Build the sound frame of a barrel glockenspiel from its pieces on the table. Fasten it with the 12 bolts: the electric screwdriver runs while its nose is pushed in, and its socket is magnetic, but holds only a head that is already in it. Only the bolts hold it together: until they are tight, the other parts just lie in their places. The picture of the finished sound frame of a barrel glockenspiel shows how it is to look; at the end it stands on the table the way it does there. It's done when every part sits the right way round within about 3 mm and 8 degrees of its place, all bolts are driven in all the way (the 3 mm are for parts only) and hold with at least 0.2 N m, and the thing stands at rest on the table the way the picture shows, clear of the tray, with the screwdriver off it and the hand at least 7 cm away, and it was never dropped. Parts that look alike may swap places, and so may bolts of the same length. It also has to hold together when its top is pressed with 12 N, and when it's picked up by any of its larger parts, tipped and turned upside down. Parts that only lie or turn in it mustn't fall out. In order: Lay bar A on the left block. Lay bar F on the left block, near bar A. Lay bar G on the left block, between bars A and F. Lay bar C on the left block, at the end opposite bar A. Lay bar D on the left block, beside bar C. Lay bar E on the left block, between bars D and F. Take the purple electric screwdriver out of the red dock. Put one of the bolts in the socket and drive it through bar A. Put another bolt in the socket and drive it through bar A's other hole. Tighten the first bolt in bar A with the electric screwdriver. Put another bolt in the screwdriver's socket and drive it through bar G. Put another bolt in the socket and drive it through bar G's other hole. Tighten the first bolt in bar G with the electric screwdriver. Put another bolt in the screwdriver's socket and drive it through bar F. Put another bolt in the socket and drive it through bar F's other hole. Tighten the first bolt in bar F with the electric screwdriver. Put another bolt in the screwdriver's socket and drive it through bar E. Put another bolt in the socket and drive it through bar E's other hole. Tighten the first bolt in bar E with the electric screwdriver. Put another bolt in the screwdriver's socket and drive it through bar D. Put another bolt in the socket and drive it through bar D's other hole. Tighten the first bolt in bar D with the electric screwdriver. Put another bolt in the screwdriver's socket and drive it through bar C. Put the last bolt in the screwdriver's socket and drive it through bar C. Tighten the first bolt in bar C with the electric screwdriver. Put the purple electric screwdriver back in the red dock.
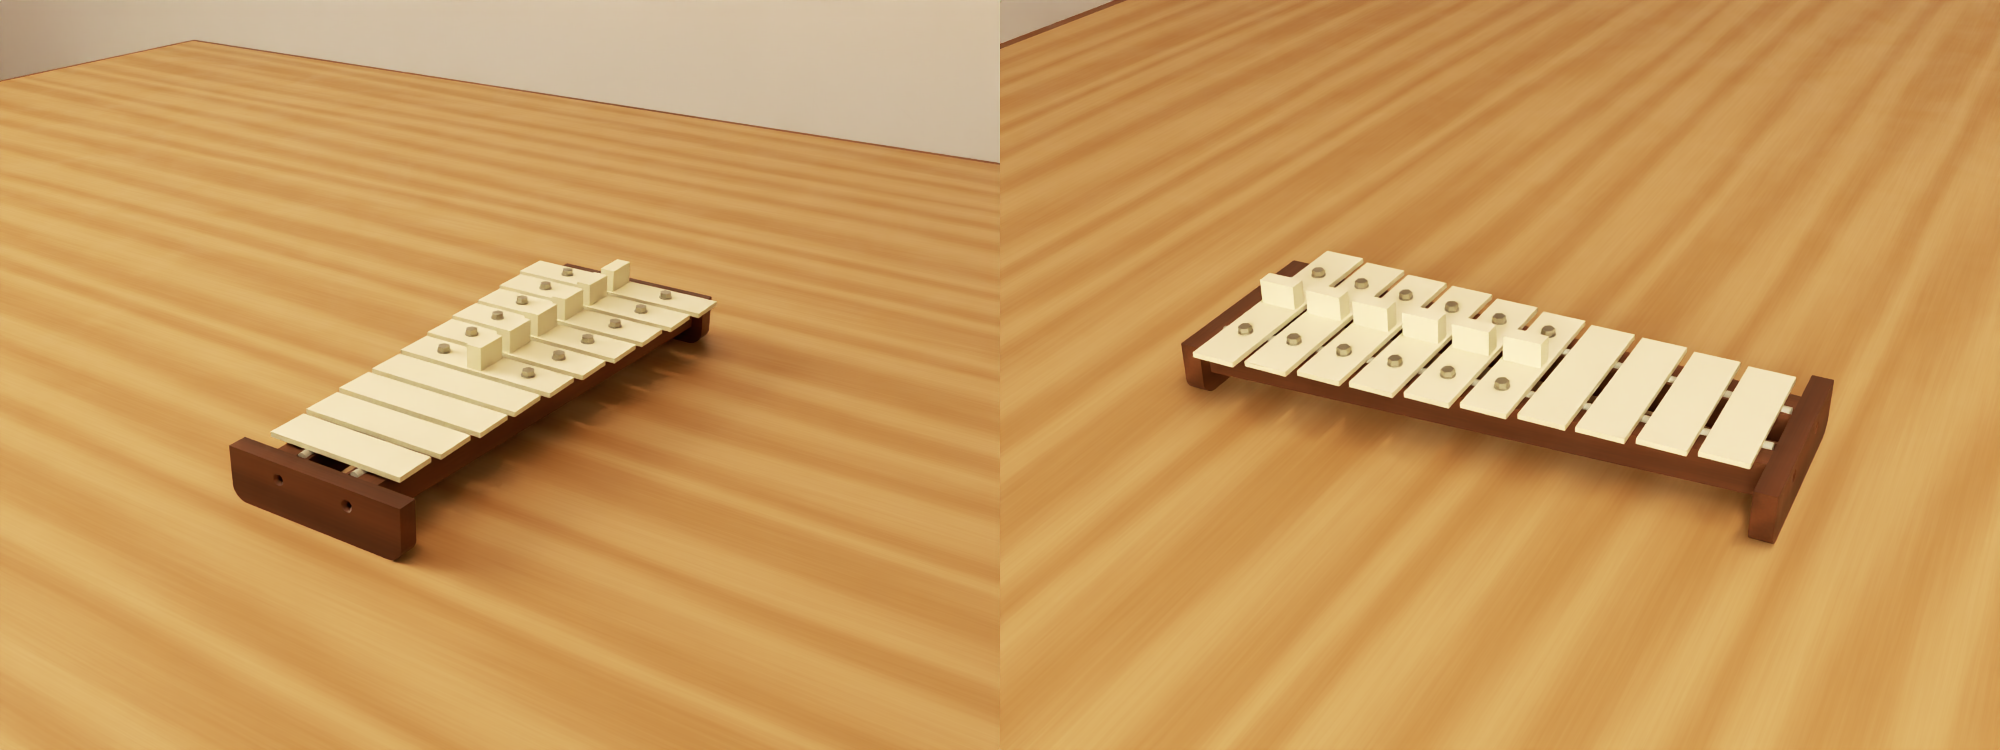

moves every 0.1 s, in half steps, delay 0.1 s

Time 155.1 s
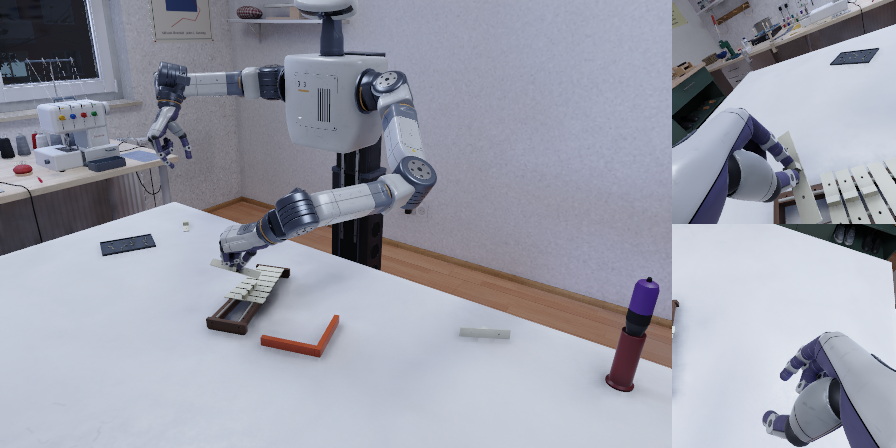C523 R395586569538593498430527433024t515520624i515573625m506544574r490540566l479539560e366550665 L445628489481595524596523485000t516461625i517443626m506455565r490458557l478459552e541586520

R479496504502484531500 L487550466472506483500
R481496503499486532500 L490544474476506485500
R484496502498486530500 L493538482479506489500
R488496503500486526500 L494532489482504490500
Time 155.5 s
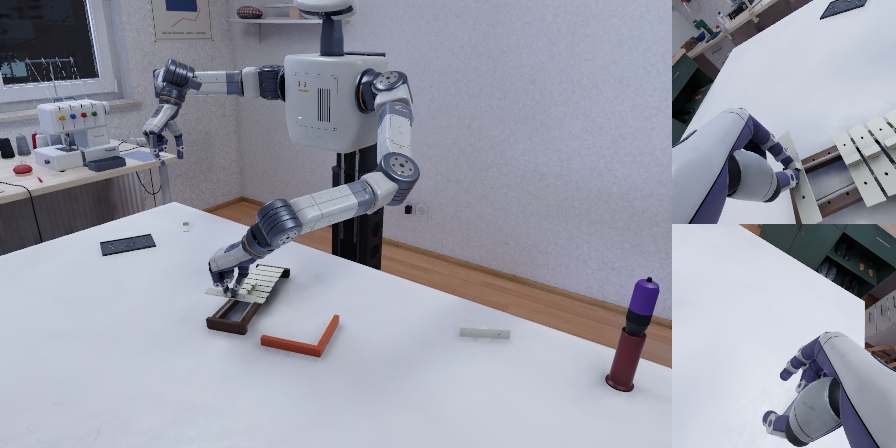C523 R390585570515599501434511425024t515520624i515573625m506544574r490540566l479539560e366548665 L444638482493599507597509477000t516461625i517443626m506455565r490458557l478459552e533585520

R492498503499490522500 L496524494489502495500
R496500500497492516500 L497518497495500498500i501510497
R497500501497494512500 L500514500
R499500502499496508500e499492502 L499506502498500499500
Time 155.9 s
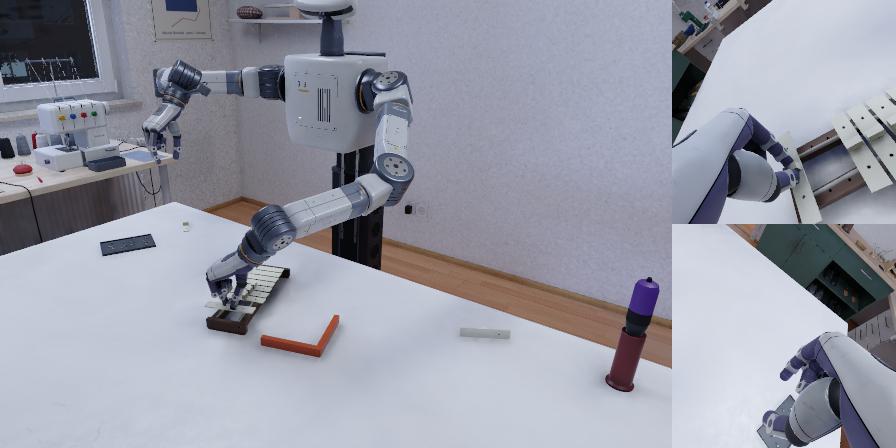C523 R388585570502600500438501421024t515520624i515573625m506544574r490540566l479539560e366548665 L443642481496600502597505476000t516461625i516443626m506455565r490458557l478459552e531585521

R500500500500498504500 L500504500
R500498500
hold
hold
